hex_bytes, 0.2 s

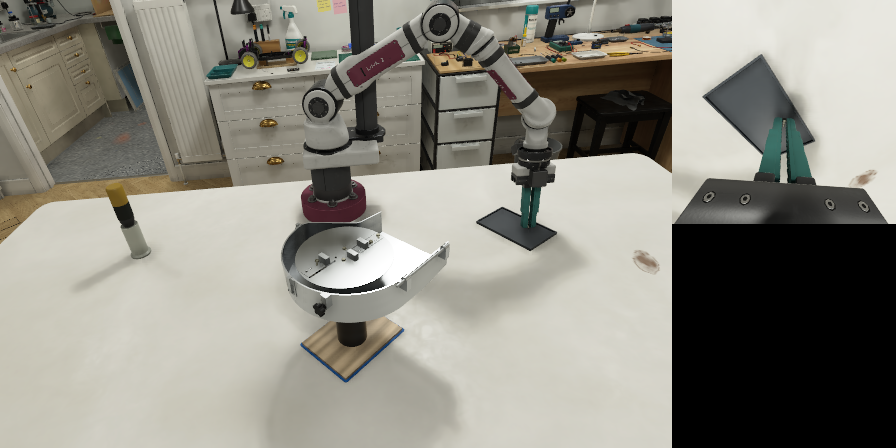R 392 597 840, 0 98 -18, 100 -1 -2, 6. Camera 613, -5 56 83, 100 9 0

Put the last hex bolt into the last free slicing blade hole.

8018017BE7FA8007D7FFF
